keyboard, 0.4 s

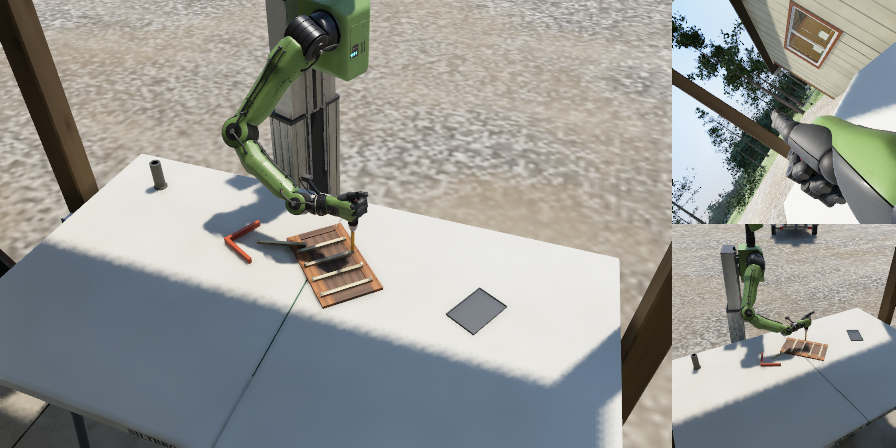R 98 989 1281, 92 -12 37, 37 -7 -93, 0, tips 65 95 80, 23 34 63, 5 31 58, -11 30 58. Base. Camera 1197, -1 65 76, 100 1 0

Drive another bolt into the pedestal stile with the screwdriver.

> f1
